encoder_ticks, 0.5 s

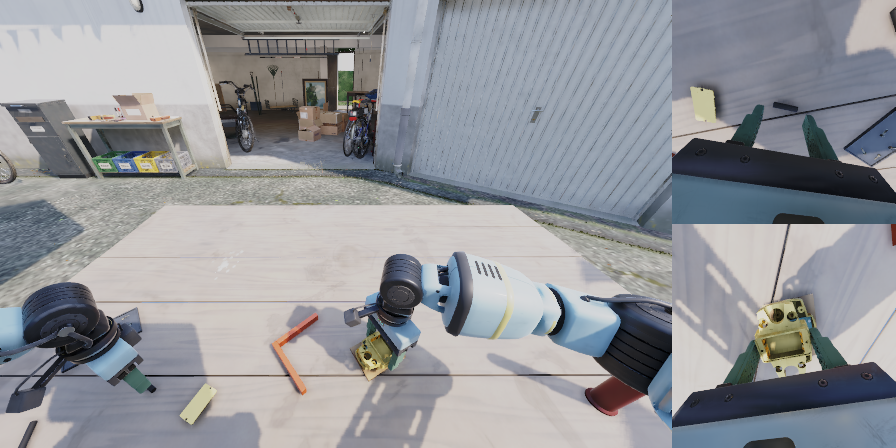R joints 100 31 -86 104 77 -86 -46, 465 -102 59, -3 6 -100, 88 48 0, 68. L joints 105 78 -95 116 -100 76 -166, 405 406 61, -1 0 -100, 43 90 0, 55. Torso joints 401. Base. Camera 205 0 564, 83 0 -56, 0 -100 0
3182,2400,1068,3227,2925,1072,1521,68,3241,2938,969,3372,912,2914,160,55,401,0,0,2048

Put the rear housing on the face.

3182,2383,1061,3177,2943,1103,1487,50,3242,2939,970,3374,913,2915,160,55,400,0,0,2048
